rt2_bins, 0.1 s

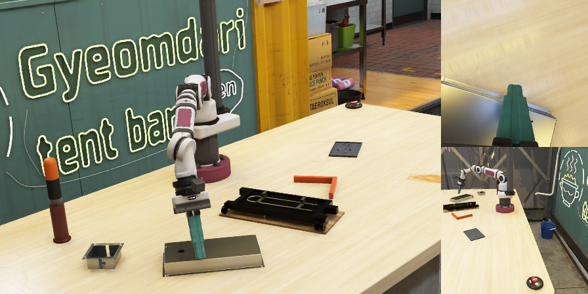R 499 -446 59, 36 -18 -91, -44 -90 0, 0. Camera 1545 -1274 748, -72 63 -31, 67 74 -7

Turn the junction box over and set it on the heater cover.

0 128 128 127 128 128 128 255
